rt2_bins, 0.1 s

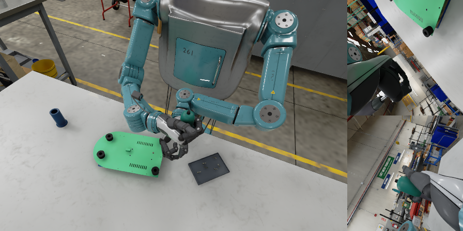R 482 121 1140, -51 73 45, 80 59 -5, 0, tips 65 96 78, 21 38 85, 4 32 68. L 518 78 942, 69 70 -18, -70 71 6, 0, tips 18 -38 106, 19 -51 108, 7 -44 70. Base. Camera 790 129 1490, -61 -19 -77, -38 92 7

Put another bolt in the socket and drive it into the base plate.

0 128 128 128 128 128 128 255 128 128 128 128 128 128 128 128 128 128 128 127 128 128 128 255 128 128 128 128 128 128 128 128 128 128 128 128
